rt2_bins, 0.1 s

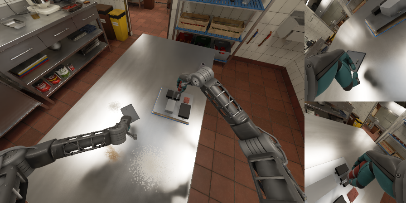R 659 -188 942, -3 1 -100, 98 20 -3, 27, tips 15 24 124, 23 65 125, 6 67 125, -10 44 56. L 455 162 791, 3 10 -99, -100 6 -2, 2, tips 17 -34 107, 18 -59 108, 7 -43 74, -10 -40 66. Base. Head 0 58. Camera 228 0 1475, 52 0 -85, 0 -100 0

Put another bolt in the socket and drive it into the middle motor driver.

0 128 128 128 128 128 128 223 128 128 128 128 128 128 128 128 128 128 128 128 131 128 128 126 128 142 251 128 128 128 128 128 128 128 128 128 128 128 128 128 128 128 128 128
